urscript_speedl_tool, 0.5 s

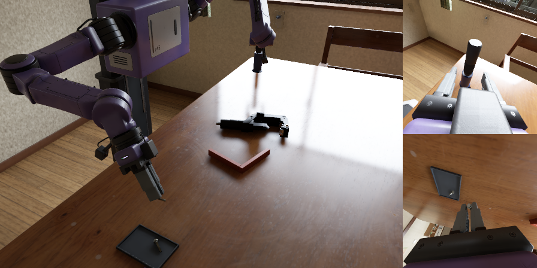R -111 520 584, 42 84 -35, 20 29 94, 11. L 252 446 1470, 12 40 91, 99 0 -13, 59. Camera 600, -1 53 85, 100 1 0

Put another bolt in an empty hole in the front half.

speedl(in_tool([-0.110, 0.148, -0.015, -0.07, -0.13, -1.13]), a=5) # right
rq_move(232) # right
speedl(in_tool([0.000, 0.000, 0.000, 0.00, 0.00, 0.00]), a=5) # left
rq_move(94) # left
